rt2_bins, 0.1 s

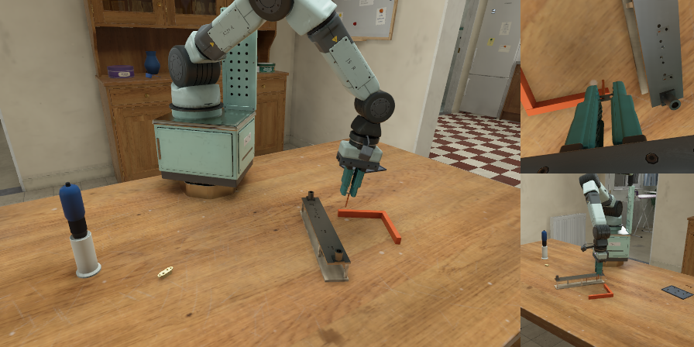R 130 438 104, 3 -13 -99, 21 -97 14, 14. Camera 911 387 472, -89 -21 -40, -24 97 2

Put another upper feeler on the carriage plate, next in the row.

0 143 125 131 112 124 132 254
